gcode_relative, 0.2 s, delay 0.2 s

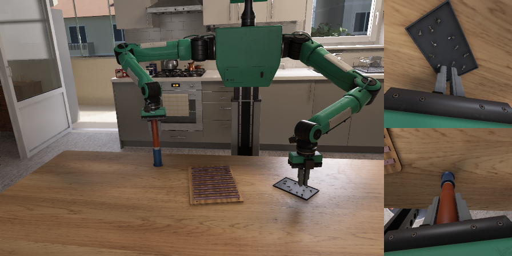R 408 -428 165, 0 0 -100, 21 -98 0, 30. L 604 208 46, 0 0 -100, -20 98 0, 8. Base. Camera 1617 -32 606, -93 -17 -32, -17 99 -4

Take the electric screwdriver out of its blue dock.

T1 G91 G1 X0.0 Y0.0 Z0.0 A0.0 B0.0 C0.0 S0.0
T2 G91 G1 X0.1 Y0.8 Z-7.0 A0.1 B-0.4 C-1.1 S8.9
